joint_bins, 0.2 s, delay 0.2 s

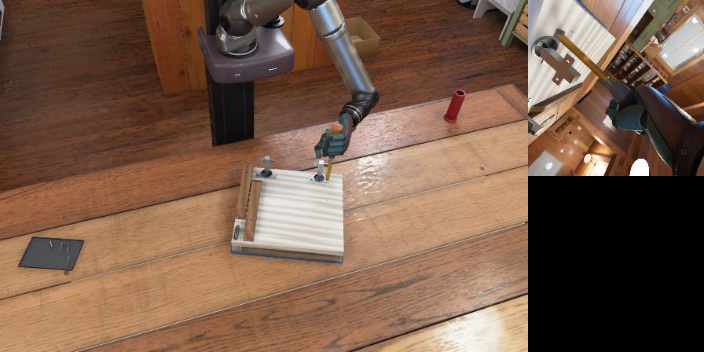R joints -25 56 16 95 86 -92 -128, 537 75 206, 0 -100 -4, 98 1 -21, 0, tips 35 63 103, 20 37 69, 5 35 70, -9 28 69, -21 27 69. Torso joints 703. Base. Camera 1362 -338 1087, -64 21 -74, 31 95 1

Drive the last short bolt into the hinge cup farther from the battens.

128 128 128 128 128 128 128 0 128 128 128 128 128 128 128 128 128 128 128 128 128 128 128 128 128 128 128
